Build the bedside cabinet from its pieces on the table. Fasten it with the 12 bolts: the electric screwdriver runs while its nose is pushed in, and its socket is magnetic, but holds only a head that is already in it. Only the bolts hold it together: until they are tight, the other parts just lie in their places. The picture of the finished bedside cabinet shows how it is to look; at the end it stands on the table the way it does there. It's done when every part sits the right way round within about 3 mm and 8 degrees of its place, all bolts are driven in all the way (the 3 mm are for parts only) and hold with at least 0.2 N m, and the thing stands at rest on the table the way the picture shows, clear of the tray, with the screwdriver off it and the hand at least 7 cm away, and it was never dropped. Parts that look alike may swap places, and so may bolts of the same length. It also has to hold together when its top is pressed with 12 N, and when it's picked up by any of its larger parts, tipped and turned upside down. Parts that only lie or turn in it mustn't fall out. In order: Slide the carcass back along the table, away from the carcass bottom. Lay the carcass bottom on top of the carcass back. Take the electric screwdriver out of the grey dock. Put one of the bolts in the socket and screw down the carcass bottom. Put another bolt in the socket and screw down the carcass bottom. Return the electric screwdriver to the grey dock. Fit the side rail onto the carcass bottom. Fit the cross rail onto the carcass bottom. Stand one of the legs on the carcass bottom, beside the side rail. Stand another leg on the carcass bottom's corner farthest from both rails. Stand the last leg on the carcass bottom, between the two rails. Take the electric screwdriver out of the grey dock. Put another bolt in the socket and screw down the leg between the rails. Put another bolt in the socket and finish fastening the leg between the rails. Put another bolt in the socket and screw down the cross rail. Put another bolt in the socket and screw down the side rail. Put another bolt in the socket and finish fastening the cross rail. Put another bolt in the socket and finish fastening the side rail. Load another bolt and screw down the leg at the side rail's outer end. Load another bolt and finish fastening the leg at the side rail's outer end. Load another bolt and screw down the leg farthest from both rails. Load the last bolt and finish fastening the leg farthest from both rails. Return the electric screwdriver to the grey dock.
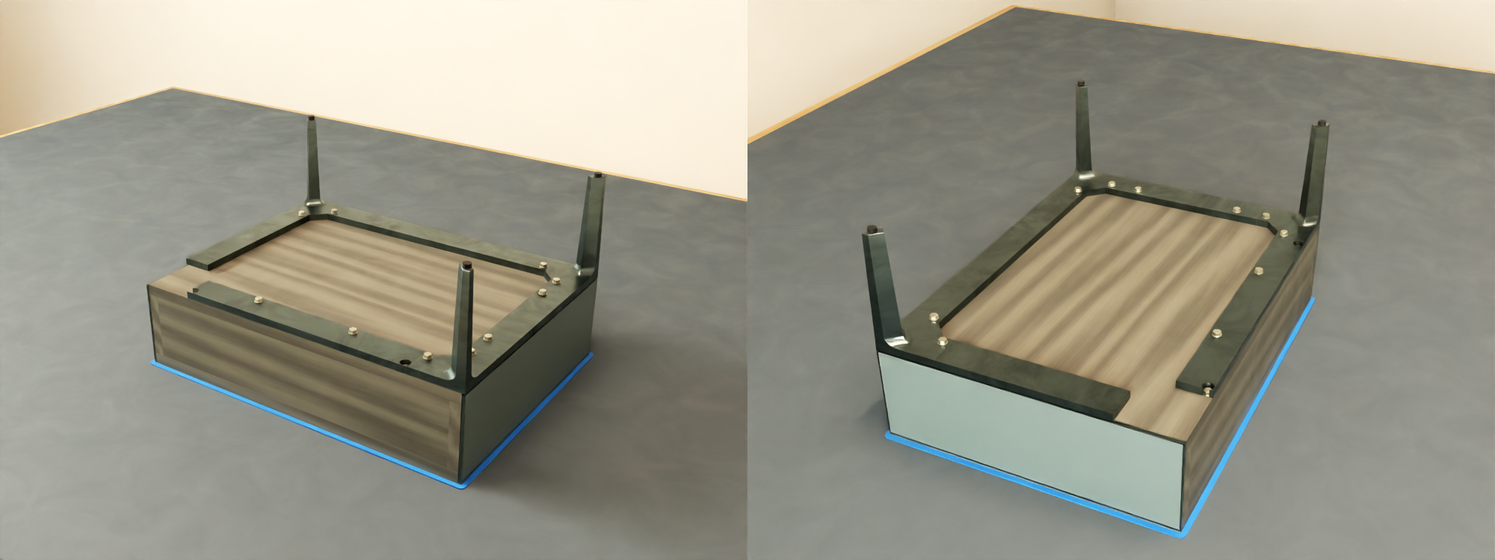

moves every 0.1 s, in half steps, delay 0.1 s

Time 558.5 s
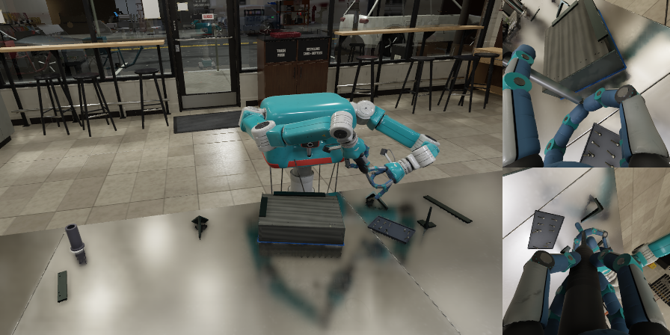C527 R594630515548580537574441532024t500482622i515500623m500519622r477500622e510609534 L612660526413550492486492599000t500506611i575500622m500494611r425500622e693649592

Rt498524485i482502490m491464473r538505472 L498496504494486495500
Rt498524485i482502490m491464473r538505472 L498496504494484495500m500507494
Rt498524485i482502490m491464473r538505472 L500496504497488496500
Rt498524484i482502490m491464472r538505472 L499496502503498499500
